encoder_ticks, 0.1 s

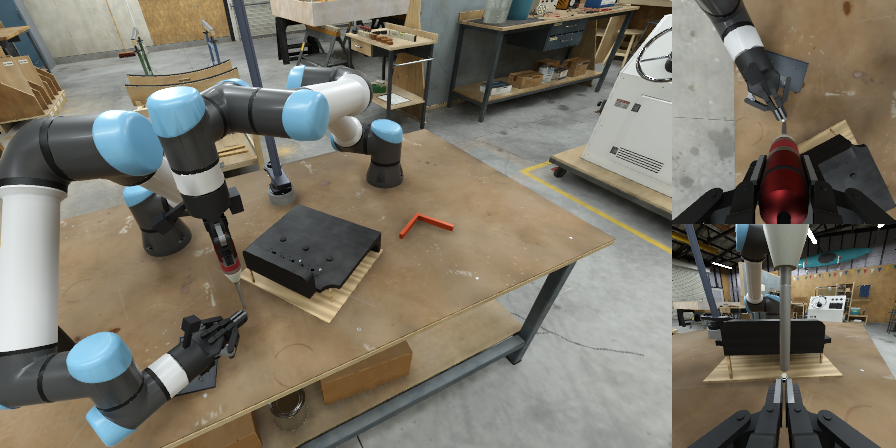R joints -18 43 88 50 48 6, 554 -265 87, -49 86 -11, 87 50 0, 3. L joints 44 49 29 78 90 -42, 542 -240 288, 0 -1 -100, -100 -6 0, 37. Camera 1076 -218 724, -72 29 -63, 41 91 -5
1849,2542,3051,2619,2591,2114,3,2553,2605,2373,2937,3069,1570,37

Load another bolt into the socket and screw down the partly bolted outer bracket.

1850,2574,3032,2564,2586,2069,3,2553,2605,2370,2934,3069,1570,27
